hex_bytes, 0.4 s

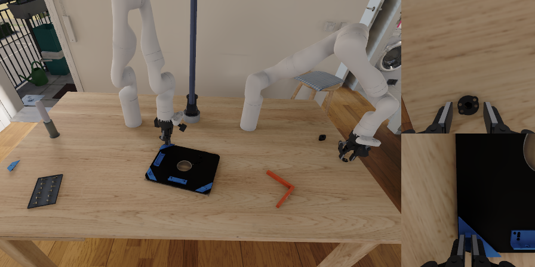R -135 726 808, 0 100 0, -26 0 -97, 7. L 746 750 755, 0 100 1, -98 0 20, 39. Camera 783, 2 64 77, 100 -4 0

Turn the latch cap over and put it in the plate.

800800800800800800FFF80B7FB84C80080080089B
